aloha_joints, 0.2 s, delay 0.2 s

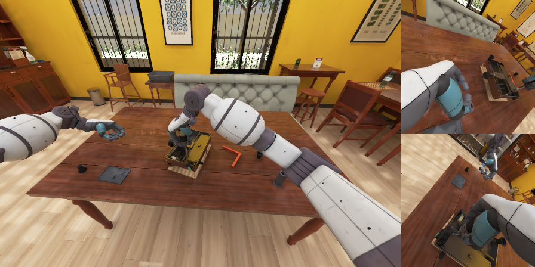R joints 89 20 -58 98 66 -86 -13, 710 82 222, 5 -19 -98, 25 95 -18, 22, tips 22 31 152, 34 74 153, 8 73 154. L joints 93 60 -72 61 133 -72 -3, 775 441 190, -40 -72 -56, -91 28 30, 1, tips 25 -42 133, 27 -74 135, 9 -54 93. Torso joints 453. Base. Head 0 38. Camera 216 0 663, 79 0 -62, 0 -100 0
[1.616, 1.045, -1.259, 1.061, 2.314, -1.262, -0.052, 0.01, 0.025, -0.042, 0.133, 0.027, -0.074, 0.135, 0.009, -0.054, 0.093, 1.548, 0.353, -1.009, 1.702, 1.145, -1.499, -0.224, 0.19, 0.022, 0.031, 0.152, 0.034, 0.074, 0.153, 0.008, 0.073, 0.154, 0.453, 0.000, 0.000, 0.000, 0.000, 0.664]

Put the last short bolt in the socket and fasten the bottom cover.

[1.616, 1.046, -1.259, 1.063, 2.314, -1.261, -0.051, 0.01, 0.025, -0.042, 0.133, 0.027, -0.074, 0.135, 0.009, -0.054, 0.093, 1.528, 0.374, -0.990, 1.726, 1.151, -1.472, -0.230, 0.06, 0.024, 0.051, 0.147, 0.031, 0.062, 0.148, 0.008, 0.068, 0.152, 0.453, 0.000, 0.000, 0.000, -0.002, 0.666]
